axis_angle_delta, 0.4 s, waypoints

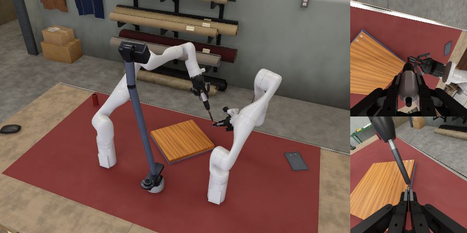R 503 -193 882, 22 78 -58, 83 -46 -31, 2. L 548 -86 1036, -16 -47 -87, 11 -88 46, 29. Camera -997 -499 2074, 74 29 -60, 37 -93 1

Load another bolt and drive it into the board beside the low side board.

right position: 0.3 0.1 0.2; rotation: -0.01 -0.59 -0.81 0.4; gripper: 0.0
left position: 0.0 0.0 0.1; rotation: -0.96 0.26 -0.12 0.1; gripper: 1.5
